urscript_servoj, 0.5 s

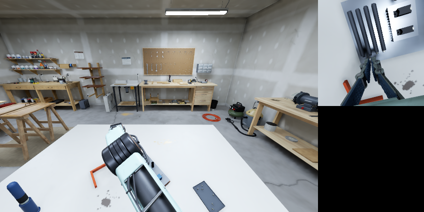R joints -50 60 -27 60 24 65 76, 558 379 74, 3 -3 -100, -78 -63 0, 6. Torso joints 306. Base. Camera 13 135 721, 93 0 -37, 0 -100 0
servoj([-0.8686, 1.0528, -0.4796, 1.0457, 0.4163, 1.1266, 1.3182])
rq_move(244)
set_torso([0.306])
set_base([0.000, 0.000, 0.0000])

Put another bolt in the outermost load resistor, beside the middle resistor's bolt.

servoj([-0.8661, 1.0701, -0.4732, 1.0539, 0.4203, 1.1012, 1.3148])
rq_move(255)
